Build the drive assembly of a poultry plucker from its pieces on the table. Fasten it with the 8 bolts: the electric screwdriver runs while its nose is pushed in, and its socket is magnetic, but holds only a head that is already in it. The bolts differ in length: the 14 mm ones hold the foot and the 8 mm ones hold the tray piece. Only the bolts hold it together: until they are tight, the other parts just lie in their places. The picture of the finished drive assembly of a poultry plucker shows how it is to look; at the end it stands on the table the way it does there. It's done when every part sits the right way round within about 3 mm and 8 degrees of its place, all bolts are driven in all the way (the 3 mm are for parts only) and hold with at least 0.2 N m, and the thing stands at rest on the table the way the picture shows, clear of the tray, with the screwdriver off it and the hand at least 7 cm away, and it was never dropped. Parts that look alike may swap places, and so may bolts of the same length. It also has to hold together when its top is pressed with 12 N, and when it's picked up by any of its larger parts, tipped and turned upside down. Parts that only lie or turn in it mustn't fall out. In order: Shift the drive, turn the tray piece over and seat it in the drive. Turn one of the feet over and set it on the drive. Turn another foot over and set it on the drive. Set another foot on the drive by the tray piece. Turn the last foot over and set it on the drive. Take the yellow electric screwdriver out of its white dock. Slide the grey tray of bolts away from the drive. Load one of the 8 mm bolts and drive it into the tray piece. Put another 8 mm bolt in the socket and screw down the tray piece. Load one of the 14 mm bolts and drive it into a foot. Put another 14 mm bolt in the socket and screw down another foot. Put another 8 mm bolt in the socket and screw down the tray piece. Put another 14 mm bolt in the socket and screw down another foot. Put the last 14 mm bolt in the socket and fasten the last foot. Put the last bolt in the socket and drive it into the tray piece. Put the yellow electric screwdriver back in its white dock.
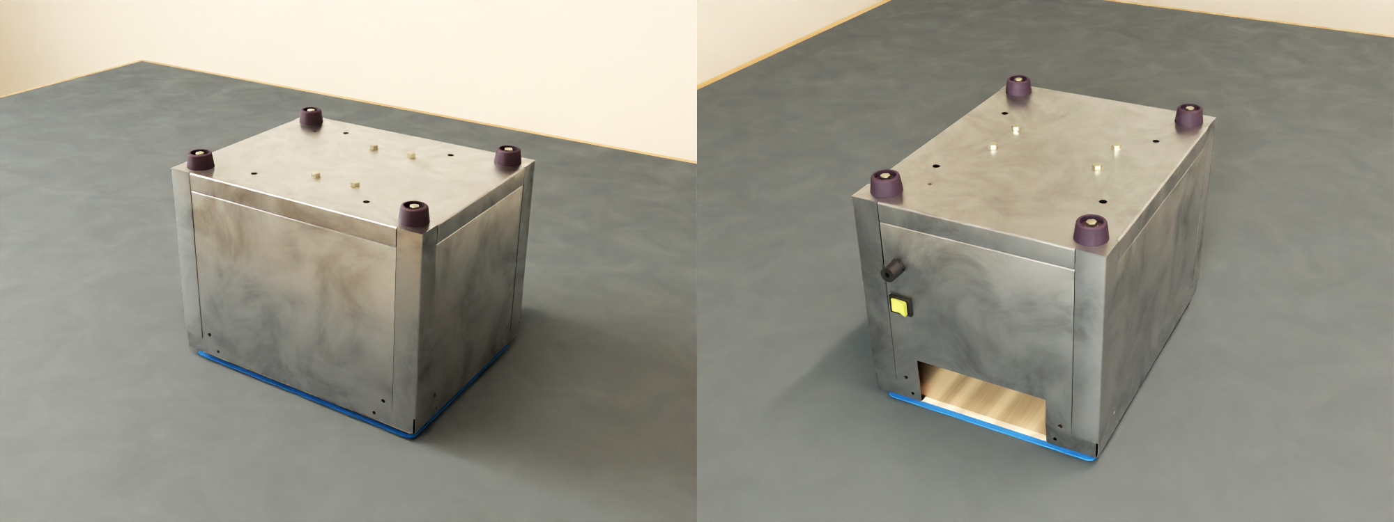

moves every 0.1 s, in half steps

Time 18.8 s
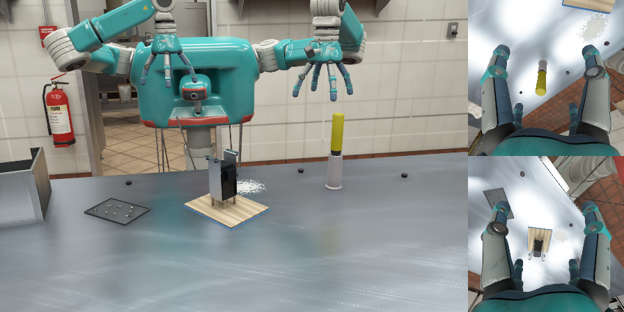C520 R454541519500600500599500514126t500427623i572500623m500572623r428500623e390518508 L559547491500600500401500486126t500573623i573500623m500427623r427500623e590522550

R499498502 L499496502
hold
hold
L501498503
R501496503
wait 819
R495498501500504500500t500506500i494500500m500494500r506500500 L496498500500502500500
R482502496500514500500t500512500i488500500m500488500r512500500e474486505 L483502497500506500500e495492497
R465504488500526500500t500511500i489500500m500489500r511500500e446472512 L463510491500514500500e489484491
R439508477500544500500t500509499i490500499m500490499r510500499e416458526 L437518485500524500500e476476481
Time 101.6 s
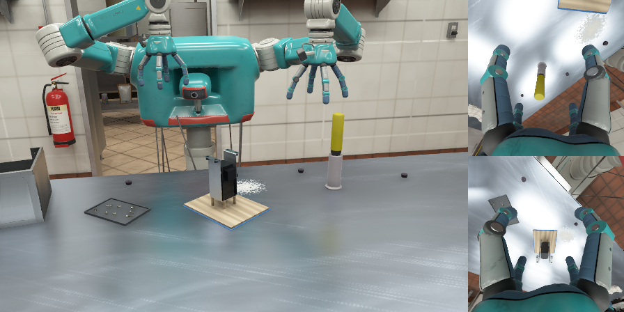C520 R449542517500600500600500500109t500439623i561500624m500561624r439500624e384515510 L554549490500600501400500494126t500573623i573500623m500427623r427500623e589520549

R421514468500562500500t500506499i490500499m500490499r510500499e396452540 L419526479500530500500e465472474
R411514462500570500500t500505500i496500500m500496500r504500500e394458547 L411530476500534500500e457478467
R411512462498572499500t500505500i495500500m500495500r505500500 L410530478497536501500
R410516464500574500500t500499501i496500501m500496501r504500501 L408536481499538502500
R408520463500574500500t500506501i481500499m500481499r519500499 L408540481500538500500
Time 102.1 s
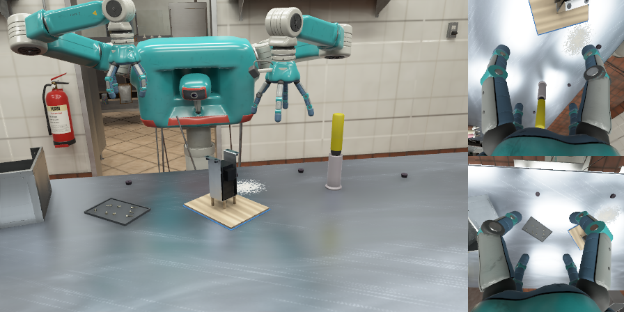C520 R425547507500600500578500437095t500444623i552500623m500552623r448500623e358508521 L529558484500600501404500527126t500573623i573500623m500427623r427500623e576518540

R405518463499574502500t500520499i465500493m500465493r535500493 L410538478500536500500
R404518465499574502500t500533495i456500486m500456486r544500486e433502553 L412538479499536502500
R407520464500572500500t500497499i513500501m500513501r487500501 L410540478499536502500
R406524461500572500500 L410542478498536499500
R407530460500574500500 L412538479498536499500
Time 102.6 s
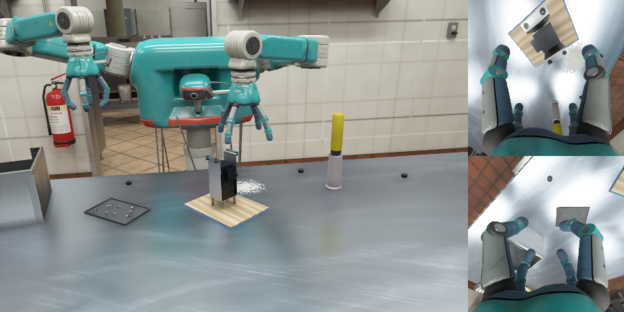C520 R399554496500600500520500402077t500452623i542500624m500542624r458500624e341510535 L505570478500600501418500558126t500573623i573500623m500427623r427500623e558524530

R411534462499574502500 L422538483499532502500
R414538464499572502500 L441546490499524502500
R414540464500572500500 L461556495500516500500
R411540465500574500500 L482560498
R411540465499574502500 L495556501
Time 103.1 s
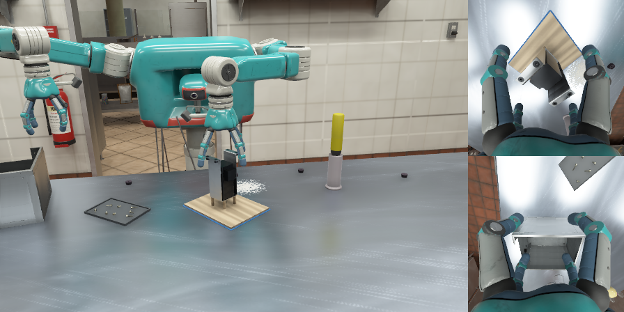C520 R375565486500600501452501412090t500448623i551500624m500551623r449500624e333513544 L493585475500600501429499570126t500573623i573500623m500427623r427500623e545531526

R416538465499572502500 L499546502
R417536463497572501500 L499534502
R420536465497570501500 L499520502
R427542470500562500500 L501510503
R446548477500546500500
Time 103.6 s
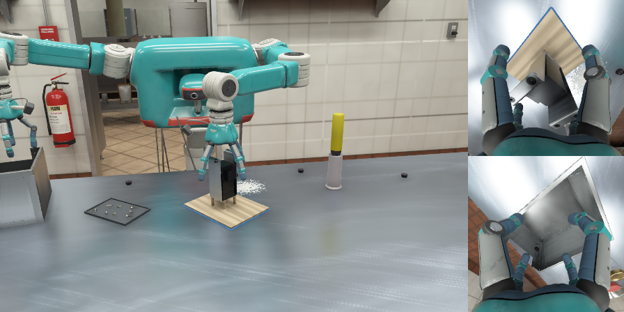C520 R356576478500600501411500453090t500448623i551500623m500551623r449500623e331518545 L493593475500600501429499570126t500573623i573500623m500427623r427500623e544536527

R464554485499530502500
R484560495
R496564502498504499500
R501564503498500499500
R502556501
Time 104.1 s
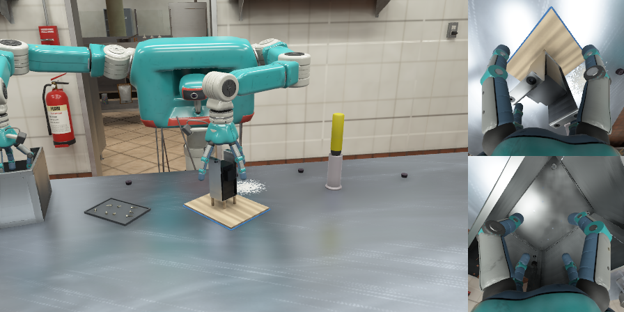C520 R351595476500600500406500466090t500448623i551500623m500551623r449500623e331524544 L493593475500600501429499570126t500573623i573500623m500427623r427500623e545536527

R502544501
R500534500e505508491
R499522502 L499496502
R501512503
hold
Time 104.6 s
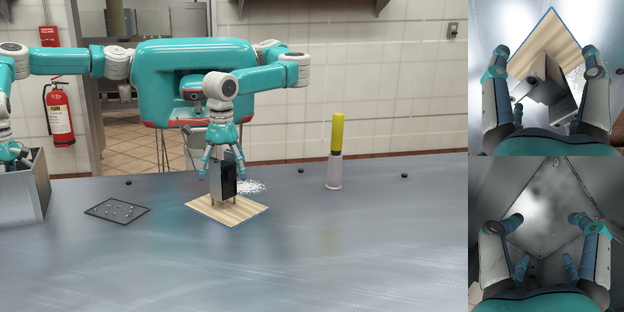C520 R351603476500600500406500466090t500448623i551500623m500551623r449500623e331527542 L493593475500600501429499570126t500573623i573500623m500427623r427500623e544536527

hold
hold
hold
hold
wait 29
Rt500498500i502500500m500502500r498500500
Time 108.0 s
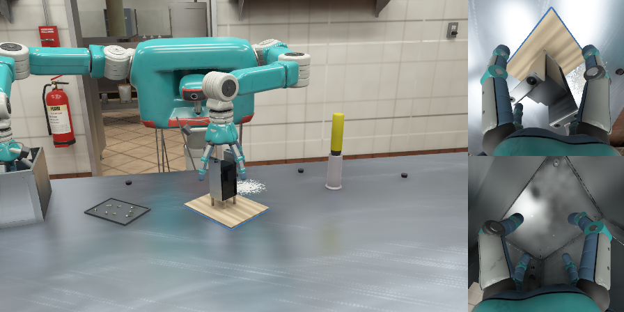C520 R351602476500600500406500466090t500448623i551500623m500551623r449500623e331527542 L493593475500600501429499570126t500573623i573500623m500427623r427500623e544536527

Rt500486499i515500499m500515499r485500499
Rt500466492i534500492m500534492r466500492
Rt500457483i543500483m500543483r457500483
Rt500463479i538500479m500538479r462500479
Ri526500480m500532479r474500480
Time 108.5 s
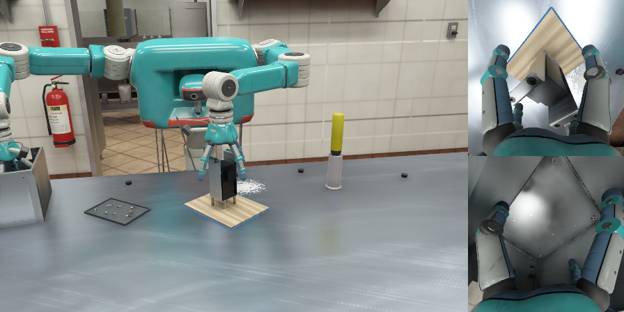C520 R351602476500600500406499466126t500427622i592500612m500571623r405500610e331526542 L493593475500600501429499570126t500573623i573500623m500427623r427500623e544536527

Rt500469478m500535475
Rt500464471i516500483m500540465r488500487
R503500502t500461464i518500480m500544457r486500484
Rt500457455i520500476m500547449r484500482
Rt500455448i522500472m500548443r483500478
Rt500454445i524500469m500549438r481500476
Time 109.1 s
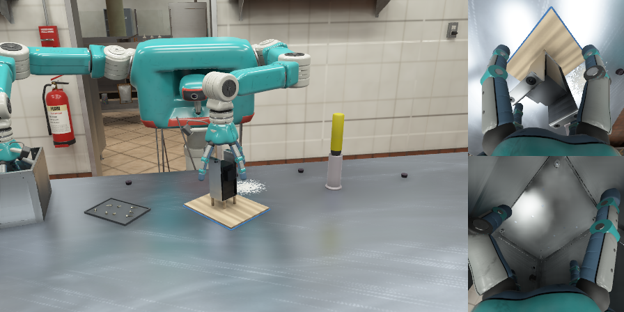C520 R351602476500600500406500466125t500436616i591500613m500574623r406500610e331527542 L493593475500600501429499570126t500573623i573500623m500427623r427500623e544536527

Rt500448448i525500465m500546435r480500472
Rt500441452i526500461m500548434r479500469
Rt500438455i527500457m500549434r477500466
Rt500437457i528500455m500549434r476500464
Rt500437457i529500452m500550434r476500460
Rt500438457i529500451m500550434r475500458
Rt500438455i529500449m500550434r475500456
Rt500439454i530500448m500550434r474500455
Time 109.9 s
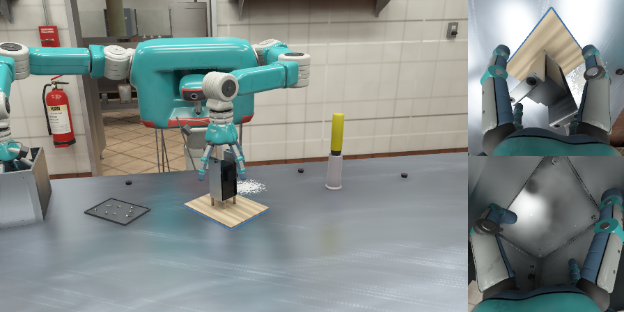C520 R351602476500600500406500466117t500441613i592500612m500572623r406500610e331527542 L493593475500600501429499570126t500573623i573500623m500427623r427500623e544536527

Rt500440452i530500447m500550434r474500454
Rt500440453i530500446m500550434r474500453
Rt500440452i530500446m500550434r473500452
Rt500441450i530500445m500550434r473500451
Rt500442449i530500445m500550434r473500450
Rt500442449i530500446m500550434r473500450
Rt500442449i530500446m500550434r473500449
Rt500441449i530500445m500550434r473500448
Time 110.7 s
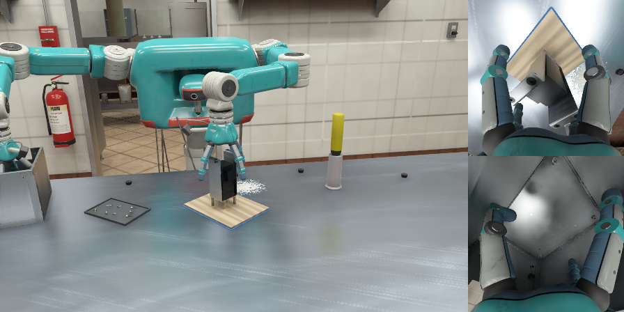C520 R351602476500600500406500466119t500439617i592500612m500571623r406500610e331526542 L493593475500600501429499570126t500573623i573500623m500427623r427500623e544536527

Rt500441449i530500446m500550434r473500448
Rt500441449i530500446m500550434r473500448
Rt500442449i530500446m500550434r473500448
Rt500442449i530500446m500550434r473500448
Rt500442449i530500446m500550434r473500448
Rt500441449i530500446m500550434r473500448
Rt500441449i530500446m500550434r473500448
Rt500441449i530500446m500550434r473500448
Rt500441449i530500446m500550434r473500448
Rt500441449i530500446m500550434r473500448
Rt500441449i530500446m500550434r473500448
Rt500442449i530500446m500550434r473500448
Rt500442449i530500446m500550434r473500448
Rt500442449i530500446m500550434r473500448
Rt500441449i530500446m500550434r473500448
Rt500441449i530500446m500550434r473500448
Rt500441449i530500446m500550434r473500448
Rt500441449i530500446m500550434r473500448
Rt500441449i530500446m500550434r473500448
Rt500442449i530500446m500550434r473500448
Rt500442449i530500446m500550434r473500448
Rt500442449i530500446m500550434r473500448
Rt500441449i530500446m500550434r473500448
Rt500441449i530500446m500550434r473500448
Rt500441449i530500446m500550434r473500448
Rt500441449i530500446m500550434r473500448 Lt500498500i498500500m500502500r502500500
Rt500441449i530500446m500550434r473500448 Lt500495500i495500500m500505500r505500500
Rt500441449i530500446m500550434r473500448 Lt500495500i495500500m500505500r505500500
Rt500442449i530500446m500550434r473500448 Lt500496500i495500500m500505500r505500500
Rt500442449i530500446m500550434r473500448 Lt500496500i496500500m500504500r504500500
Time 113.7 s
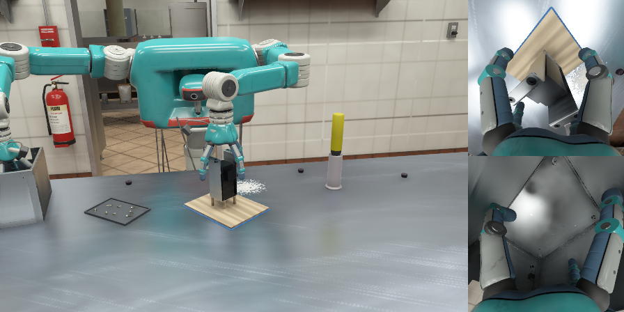C520 R351602476500600500406500466119t500439617i592500612m500571623r406500610e331527542 L493593475500600501429499570118t500566623i566500623m500434623r434500623e544536527

Rt500442449i530500446m500550434r473500448 Li496500500m500504500r504500500
Rt500441449i530500446m500550434r473500448 Lt500497500i496500500m500504500r504500500
Rt500441449i530500446m500550434r473500448 Lt500497500i496500500m500504500r504500500
Rt500441449i530500446m500550434r473500448 Lt500497500i496500500m500504500r504500500
Rt500441449i530500446m500550434r473500448 Lt500497500i496500500m500504500r504500500
Rt500441449i530500446m500550434r473500448 Lt500497500i496500500m500504500r504500500
Rt500442449i530500446m500550434r473500448 Lt500497500i496500500m500504500r504500500
Rt500442449i530500446m500550434r473500448 Lt500497500i496500500m500504500r504500500
Rt500442449i530500446m500550434r473500448 Lt500497500i496500500m500504500r504500500
Rt500441449i530500446m500550434r473500448 Lt500497500i496500500m500504500r504500500
Rt500441449i530500446m500550434r473500448 Lt500497500i496500500m500504500r504500500
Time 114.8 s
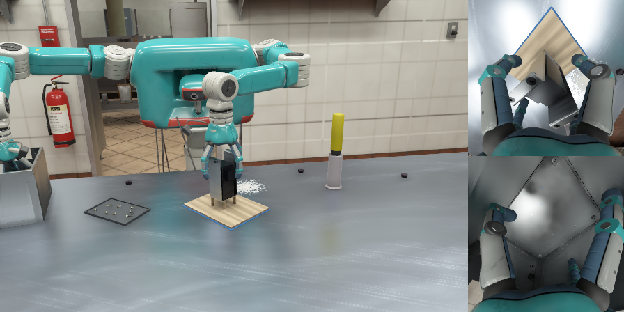C520 R351602476500600500406500466119t500439617i592500612m500571623r406500610e331527542 L493593475500600501429499570096t500556623i554500623m500446623r446500623e544536527

Rt500441449i530500446m500550434r473500448 Lt500496500i496500500m500504500r504500500
Rt500441449i530500446m500550434r473500448 Lt500496500i496500500m500504500r504500500
Rt500441449i530500446m500550434r473500448 Lt500496500i495500500m500505500r505500500
Rt500441449i530500446m500550434r473500448 Lt500497500i495500500m500505500r505500500
Rt500442449i530500446m500550434r473500448 Lt500497500i495500500m500505500r505500500
Rt500442449i530500446m500550434r473500448 Lt500497500i495500500m500505500r505500500
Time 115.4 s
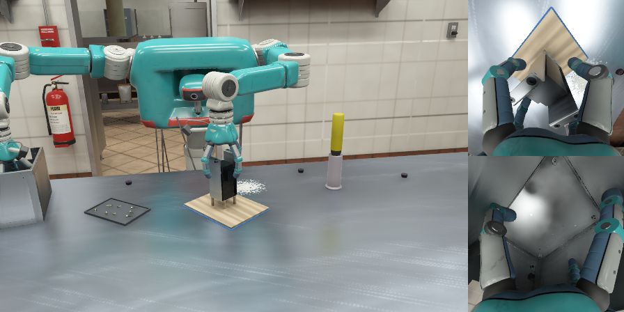C520 R351602476500600500406500466119t500439617i592500612m500571623r406500610e331527542 L493593475500600501429499570083t500550623i546500623m500454623r454500623e544536527

Rt500442449i530500446m500550434r473500448 Lt500496500i495500500m500505500r505500500
Rt500441449i530500446m500550434r473500448 Li495500500m500505500r505500500
Rt500441449i530500446m500550434r473500448 Lt500496500i495500500m500505500r505500500
Rt500441449i530500446m500550434r473500448 Lt500496500i495500500m500505500r505500500
Rt500441449i530500446m500550434r473500448 Lt500495500i495500500m500505500r505500500
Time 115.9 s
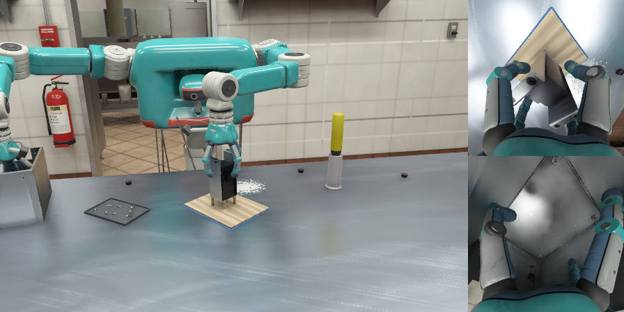C520 R351602476500600500406500466119t500439617i592500612m500571623r406500610e331527542 L493593475500600501429499570070t500544623i539500623m500460623r461500623e544536527

Rt500441449i530500446m500550434r473500448 Lt500495500i495500500m500505500r505500500
Rt500442449i530500446m500550434r473500448 Lt500495500i495500500m500501500r505500500
Rt500442449i530500446m500550434r473500448 Lt500495500i495500500r505500500
Rt500442449i530500446m500550434r473500448 Lt500495500i495500500r505500500
Rt500441449i530500446m500550434r473500448 Lt500495500i494500500r506500500
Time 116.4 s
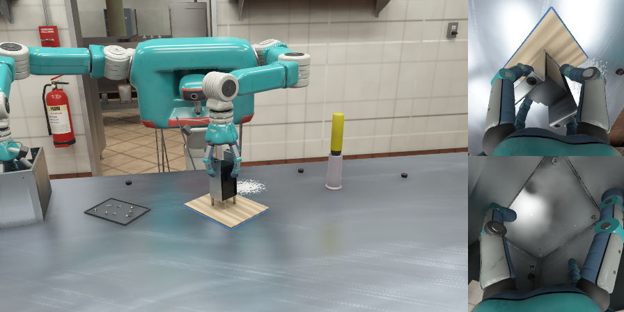C520 R351602476500600500406500466119t500439617i592500612m500571623r406500610e331526542 L493593475500600501429499570062t500537623i534500624m500461623r466500624e544536527

Rt500441449i530500446m500550434r473500448 Lt500495500i499500500r501500500
Rt500441449i530500446m500550434r473500448 Lt500494500
Rt500441449i530500446m500550434r473500448 Lt500494499r500500499
Rt500441449i530500446m500550434r473500448 Lt500494499
Rt500441449i530500446m500550434r473500448 Lt500495500
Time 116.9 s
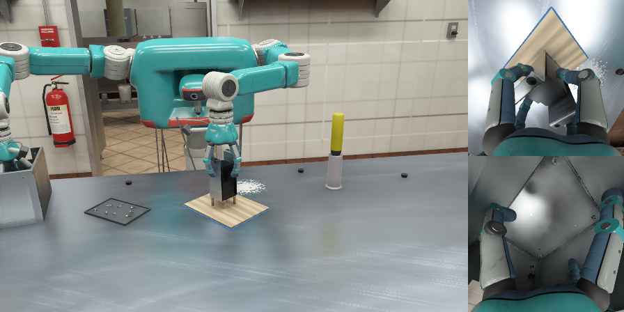C520 R351602476500600500406500466119t500439617i592500612m500571623r406500610e331527542 L493593475500600501429499570054t500528623i534500624m500461623r465500623e544536527

Rt500442449i530500446m500550434r473500448 Lt500496501
Rt500442449i530500446m500550434r473500448 Lt500499500i497500499m500503499r502500499
R505496503t500442449i530500446m500550434r473500448 Lt500488495i479500493m500521494r520500494
R505492503t500441449i530500446m500550434r473500448 Lt500478488i464500483m500536485r535500484
R505480503t500441449i530500446m500550434r473500448 Lt500472483i458500474m500543477r542500476
R503468502t500441449i530500446m500550434r473500448 Lt500473484i459500475m500542478r541500477
R500464500t500442449i530500446m500550434r473500448
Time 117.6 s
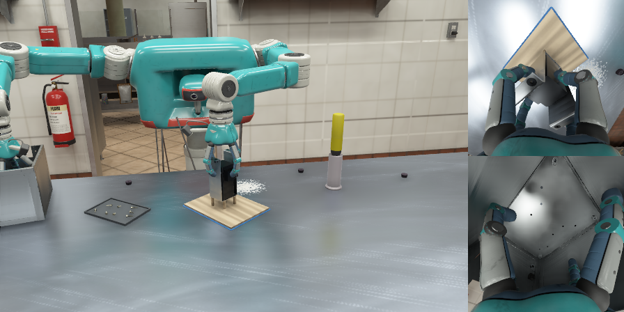C520 R351601476500600500406500466119t500439617i592500612m500571623r406500610e331525543 L493593475500600501429499570048t500525622i531500623m500463622r468500622e544536527

R500472500t500442449i530500446m500550434r473500448 Li460500476
R502482501t500442449i530500446m500550434r473500448
Rt500441449i530500446m500550434r473500448
Rt500441449i530500446m500550434r473500448 Lm500542479
R499492502t500441449i530500446m500550434r473500448
Rt500442449i530500446m500550434r473500448
Rt500442449i530500446m500550434r473500448
Rt500442449i530500446m500550434r473500448
Rt500441449i530500446m500550434r473500448
Rt500441449i530500446m500550434r473500448
